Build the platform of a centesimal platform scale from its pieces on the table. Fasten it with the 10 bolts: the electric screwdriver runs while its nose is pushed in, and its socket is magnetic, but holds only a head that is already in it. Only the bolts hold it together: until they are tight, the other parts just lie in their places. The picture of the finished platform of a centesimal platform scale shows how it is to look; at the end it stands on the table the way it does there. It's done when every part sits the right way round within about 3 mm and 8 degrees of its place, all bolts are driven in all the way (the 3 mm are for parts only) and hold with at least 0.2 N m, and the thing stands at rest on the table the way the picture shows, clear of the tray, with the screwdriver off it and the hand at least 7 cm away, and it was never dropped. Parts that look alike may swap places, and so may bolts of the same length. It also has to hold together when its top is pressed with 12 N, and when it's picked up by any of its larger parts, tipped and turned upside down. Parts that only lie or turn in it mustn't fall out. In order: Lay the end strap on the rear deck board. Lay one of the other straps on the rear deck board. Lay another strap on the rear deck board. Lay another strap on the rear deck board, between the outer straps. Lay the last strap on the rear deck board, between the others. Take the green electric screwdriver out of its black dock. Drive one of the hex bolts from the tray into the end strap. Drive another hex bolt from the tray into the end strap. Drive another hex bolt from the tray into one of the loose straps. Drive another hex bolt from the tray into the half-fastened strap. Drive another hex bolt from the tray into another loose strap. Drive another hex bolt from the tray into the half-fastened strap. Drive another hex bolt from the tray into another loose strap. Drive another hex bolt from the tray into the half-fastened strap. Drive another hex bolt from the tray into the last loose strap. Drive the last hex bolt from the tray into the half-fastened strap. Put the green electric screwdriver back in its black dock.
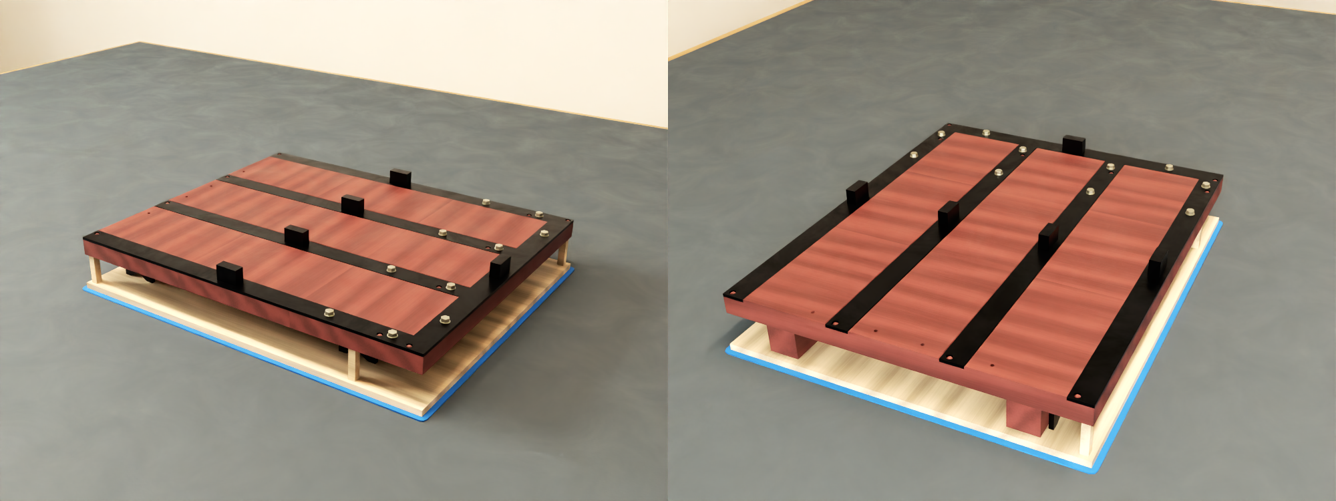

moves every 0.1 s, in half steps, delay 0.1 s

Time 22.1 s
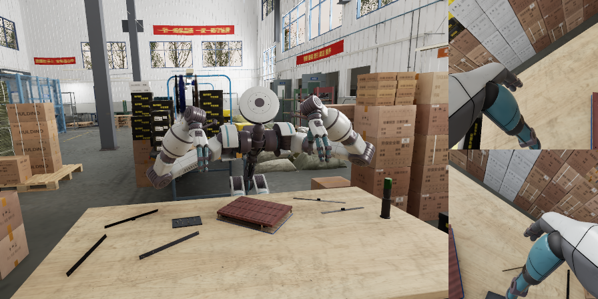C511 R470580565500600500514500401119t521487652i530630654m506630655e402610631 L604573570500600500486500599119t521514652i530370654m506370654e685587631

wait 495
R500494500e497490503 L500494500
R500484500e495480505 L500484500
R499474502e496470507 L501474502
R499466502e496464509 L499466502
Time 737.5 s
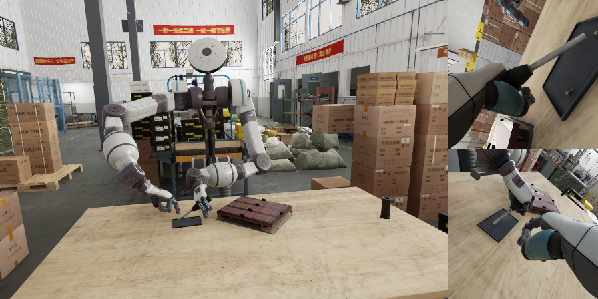C511 R423634547500600501592500539000t544595617i540636649m508550580e353525616 L477650582557578474502530595000t548423628i530450582m507450581e550609675

hold
R500500500
hold
L498500501499500502500
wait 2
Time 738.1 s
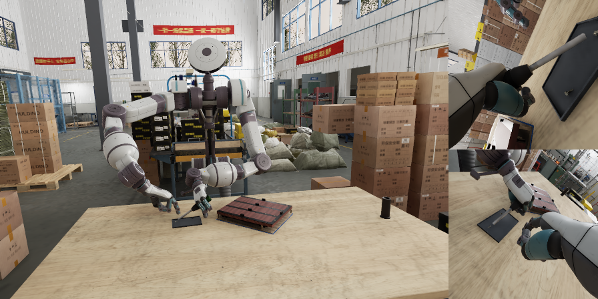C511 R423634547500600501592499539000t544595617i540636649m508550580e353525616 L477650582557578474502530595000t548423628i530450582m507450581e549609675

hold
hold
L500498500m501493492
hold
hold
hold
hold
Lm500493492
hold
hold
Li500493491
hold
hold
Lm500493492
hold
Li501493491
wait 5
Li502493491
Lm499493492
hold
hold
Lm500493492
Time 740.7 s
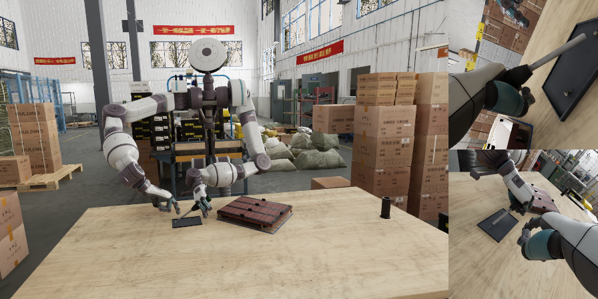C511 R423634547500600501592499539000t544595617i540636649m508550580e353525616 L477650582557578474502531595000t548423628i530450582m507450581e549609676

hold
hold
hold
hold
hold
Li501493491
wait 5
L496500501
L494502502
L492502502
L492502502m501493492
L494502502
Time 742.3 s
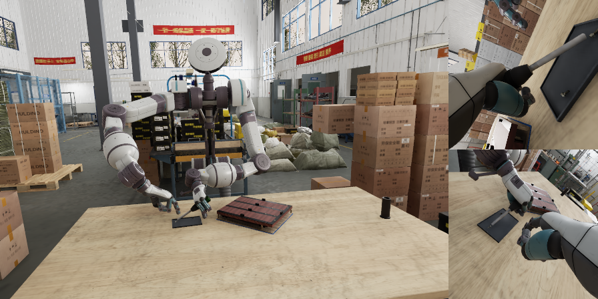C511 R423634547500600501592499539000t544595617i540636649m508550580e353525616 L476650582557578474502531595000t548423628i530450582m507450581e549609676

L497504503
L498504501
L498504501m500493492
L500504500
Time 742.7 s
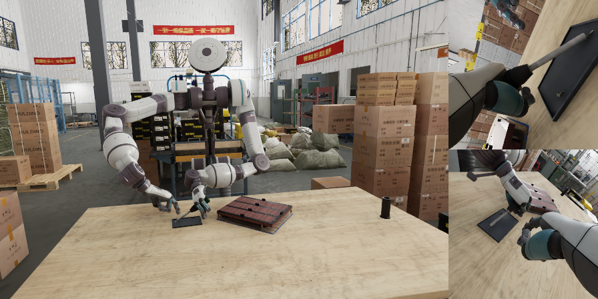C511 R423634547500600501592499539000t544595617i540636649m508550580e353525616 L475651583557578474502531595000t548423628i530450582m508450581e548609676

L498504501
L496504501
L494500500
L494500500
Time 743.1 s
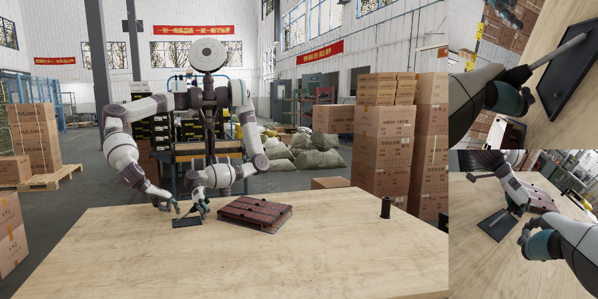C511 R423634547500600501592500539000t544595617i540636649m508550580e353525616 L475653583556578474502531595000t548423628i530450581m508450581e547610676

L493500498
L491498498m499493492
L492498500
L492500500i500493491
